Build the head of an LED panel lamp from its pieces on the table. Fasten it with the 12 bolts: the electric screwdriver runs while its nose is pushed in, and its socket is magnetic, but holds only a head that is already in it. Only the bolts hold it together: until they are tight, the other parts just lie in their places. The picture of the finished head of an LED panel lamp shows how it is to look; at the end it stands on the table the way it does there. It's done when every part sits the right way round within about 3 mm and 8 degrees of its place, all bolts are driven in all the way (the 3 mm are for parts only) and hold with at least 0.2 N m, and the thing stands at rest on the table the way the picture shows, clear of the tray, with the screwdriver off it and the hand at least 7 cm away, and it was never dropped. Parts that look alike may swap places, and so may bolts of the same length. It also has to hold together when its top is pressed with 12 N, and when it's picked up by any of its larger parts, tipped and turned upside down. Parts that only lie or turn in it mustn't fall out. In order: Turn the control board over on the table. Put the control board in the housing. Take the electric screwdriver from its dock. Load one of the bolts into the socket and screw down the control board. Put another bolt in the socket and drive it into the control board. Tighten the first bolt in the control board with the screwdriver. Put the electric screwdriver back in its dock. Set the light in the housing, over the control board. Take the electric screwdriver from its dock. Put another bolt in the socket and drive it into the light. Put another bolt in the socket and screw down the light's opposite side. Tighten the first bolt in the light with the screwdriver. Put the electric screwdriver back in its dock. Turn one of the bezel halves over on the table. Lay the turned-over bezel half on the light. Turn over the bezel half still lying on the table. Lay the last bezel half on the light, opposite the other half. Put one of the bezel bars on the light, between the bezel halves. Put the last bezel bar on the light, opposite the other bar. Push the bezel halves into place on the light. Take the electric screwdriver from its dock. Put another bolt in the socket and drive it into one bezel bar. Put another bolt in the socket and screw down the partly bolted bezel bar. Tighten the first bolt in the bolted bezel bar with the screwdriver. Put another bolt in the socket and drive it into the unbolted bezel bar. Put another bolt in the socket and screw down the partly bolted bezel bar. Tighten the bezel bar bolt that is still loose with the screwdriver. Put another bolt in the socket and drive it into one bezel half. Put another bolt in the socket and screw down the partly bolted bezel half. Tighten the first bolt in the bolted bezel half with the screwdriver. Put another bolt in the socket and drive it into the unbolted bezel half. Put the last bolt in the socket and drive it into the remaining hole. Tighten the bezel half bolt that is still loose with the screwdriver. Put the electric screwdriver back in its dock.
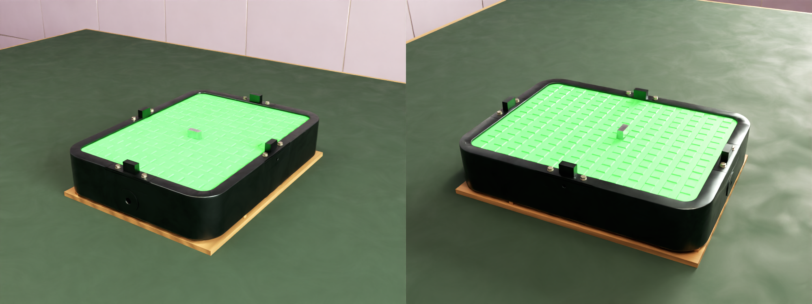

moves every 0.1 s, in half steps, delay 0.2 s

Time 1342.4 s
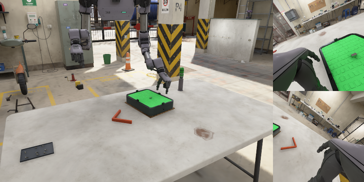C522 R401581572503600492534492407058t515497624i525595626m505544574r489540566l473538559e383562673 L542639604484598486432499573058t515503624i525404626m505457574r489460566l473462559e507562700

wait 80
Li500499500m500500502
Lt500503500i500496500m500499515r500502508l500501502
Lt500506500i501493500m500481539r500495532l501502519
Lt500508499i501494500m500456546r498464552l498485542
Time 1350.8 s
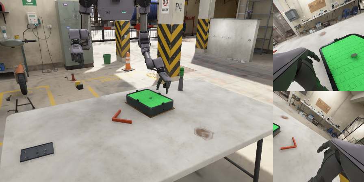C522 R401581571503600492534492407058t515497624i525595626m505544574r489540566l473538559e383562673 L542639604484598486432499573059t515504624i525403626m505457579r489461568l473463560e507562700

Li501495499m500448531r495436543l490450543
Lm500462510r495443519l487438522
Lm500478500r498475502l491457501
Lm500488500r499490498l496481494
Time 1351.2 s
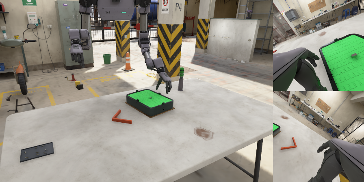C522 R401581571503600492534492407058t515497624i525595626m505544574r489540566l473538559e383562673 L542639604483598486432499573096t515512623i526395625m505405626r485404623l465418610e507562700

Lm500494500l498493497
hold
Lr500498500
hold
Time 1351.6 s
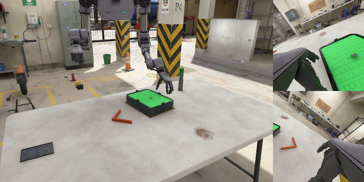C522 R401581571503600492534492407058t515497624i525595626m505544574r489540566l473538559e383562673 L542639604484598486432499573096t515512623i526395624m505394625r484394621l461399604e507562700

L498492500500502500500
L496482499500506498500
L495462497501512496500
L492442492499518494500
L490422489500524492500
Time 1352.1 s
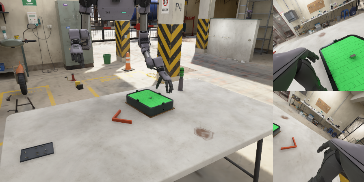C522 R401581571503600492534492407058t515497624i525595626m505544574r489540566l473538559e383562673 L541635604484598487435500576096t515512623i526395624m505394625r484393622l461399604e506561702

L489406487500530490500
L491398486500532490500
L493400486500532492500
L491398486498532491500
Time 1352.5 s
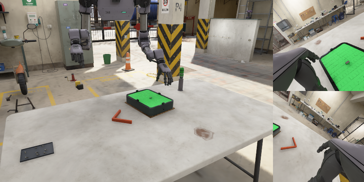C522 R401581571503600492534492407058t515497624i525595626m505544574r489540566l473538559e383562673 L539616602489599489451504587096t515512623i526395624m505394625r484393622l461399604e507561705

L489398485498532489500
R500500500 L485400484500532490500
L483402484500532490500
L485408486500530492500
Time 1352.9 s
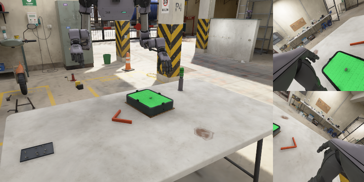C522 R401581572503600492534492407058t515497624i525595626m505544574r489540566l473538559e383562673 L537594599495599490474508596096t515512623i526395624m505394625r484393622l461399604e511561704

L487414487500528492500
L490430489501524494500
L494446492501518496500
L497470497500510498500
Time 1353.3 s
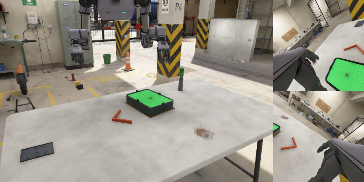C522 R401581571503600492534492407058t515497624i525595626m505544574r489540566l473538559e383562673 L534576596499600491495509599096t515512623i526394624m505394625r484393622l461399604e515562696

L499488498
L500498500500500500500
hold
hold
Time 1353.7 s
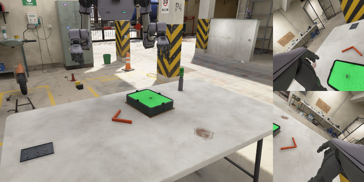C522 R401581571503600492534492407058t515497624i525595626m505544574r489540566l473538559e383562673 L534572596500600491500509600096t515512623i526394624m505394625r484393622l461399604e517562694

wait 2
B499504501
B498513503
L502500500 B496524506
B494536510
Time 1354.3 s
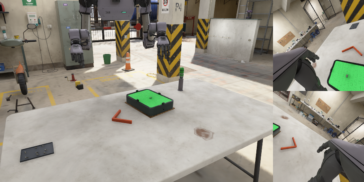C522 R401581572503600492535492407058t515497624i525595626m505544574r489540566l473538559e385562674 L534572596500600491499509600096t515512623i526394624m505394625r484393622l461399604e519562695

B492546512
B491553514
B490560516
B489564517
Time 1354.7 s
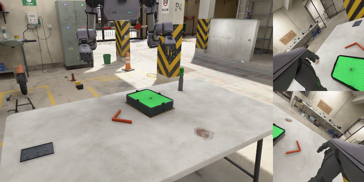C522 R420581576504600492537492408058t515497624i525595626m505544574r489540566l473538559e403562678 L552572604500600491496509600096t515512623i526394624m505394625r484393622l461399604e536562704

B488567517
B488564517
B489561516
R498500500 B490557515
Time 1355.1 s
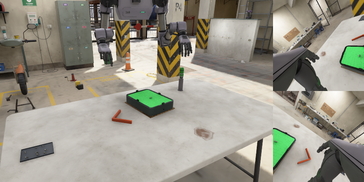C522 R452582585504600493542492410058t515497624i525595626m505544574r489540566l473538559e430562686 L583572620501600491491509599096t515512623i526395624m505394625r484393622l461399604e561562718

B491552514
B493543512
B494533509
B496522505
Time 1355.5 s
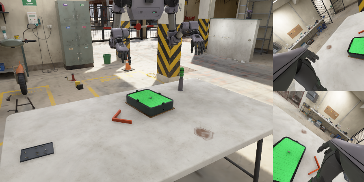C522 R479582593504600493546492412058t515497624i525595626m505544574r489540566l473538559e451562692 L608572634501600491487509599096t515512623i526395624m505394625r484393622l461399604e581562731

B498509502
hold
hold
hold
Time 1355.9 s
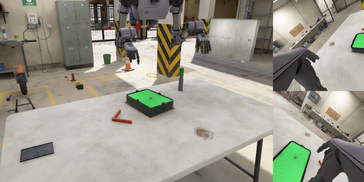C522 R488582597504600493547492412058t515497624i525595626m505544574r489540566l473538559e456562695 L616572639501600491486509599096t515512623i526395624m505394625r484393622l461399604e586562734

L502500500
hold
hold
hold
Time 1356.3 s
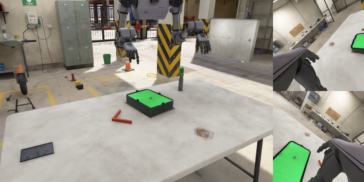C522 R487581596504600493547492412058t515497624i525595626m505544574r489540566l473538559e456562695 L615572639501600491486509599096t515512623i526394624m505394625r484393622l461399604e585562734

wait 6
L501502502499502504500
L502506507500504508500
L503512515503506515500
L504518519503508521500
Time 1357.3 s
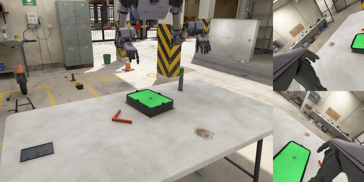C522 R487581596504600493547492412058t515497624i525595626m505544574r489540566l473538559e456562695 L615572639499600491487509599096t515512623i526394624m505394625r484393622l461399604e590561737

L504522526501510529500
L505524530502510533500
L505526532504510536500
L503528530503510538500
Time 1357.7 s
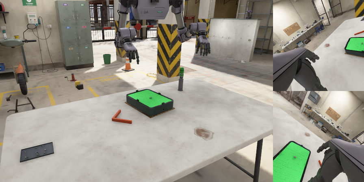C522 R487581596505600493547492412058t515497624i525595626m505544574r489540566l473538559e456562695 L616576644482598494492505600096t515512623i526394624m505394625r484393622l461399604e614549751

L503530532503508538500
L503530532506506536500
L503530530506504536500
L504530528506502536500
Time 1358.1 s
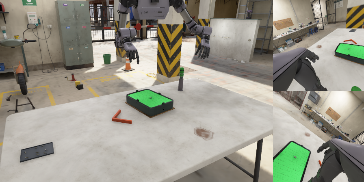C522 R487581596504600493547492412058t515497624i525595626m505544574r489540566l473538559e456562695 L615582651457590499498500600096t515512623i526394624m505394625r484393622l461399604e633531757

L501532529506502534500
L499536529504500536500
L498536526504496536500
L496536526504494536500
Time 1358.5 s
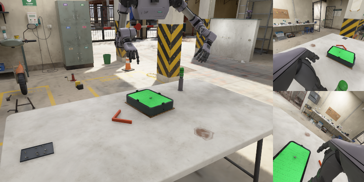C522 R487581596504600493547492412058t515497624i525595626m505544574r489540566l473538559e456562695 L615589657435576504501495600096t515512623i526394624m505394625r484393622l461399604e637527757

L493538527504492536500
L491540527502490535500
L490540524500486535500
L487540521496482532500
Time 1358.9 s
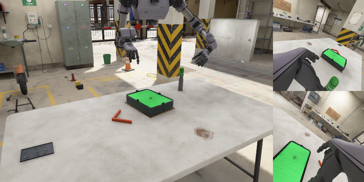C522 R487581596504600493547492412058t515497624i525595626m505544574r489540566l473538559e456562695 L613596663417556502497493600096t515512623i526394624m505394625r484393622l461399604e633532756

L485540519495480530500
L484538517493478527500
L482538514491476527500
L480538514490476524500
